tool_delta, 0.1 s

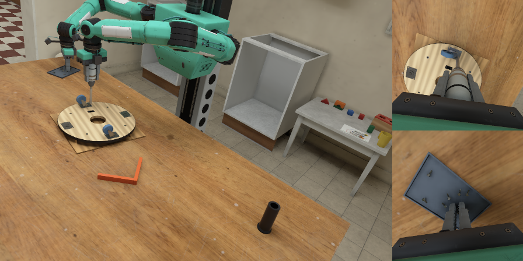R -567 737 1626, 1 100 -1, -48 1 88, 7. L -332 582 1231, 0 100 1, 65 -1 76, 35. Base. Camera 752, 10 52 85, 98 -19 0

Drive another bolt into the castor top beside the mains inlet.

R500501501500500500502 L499502501500500500465 B500500500
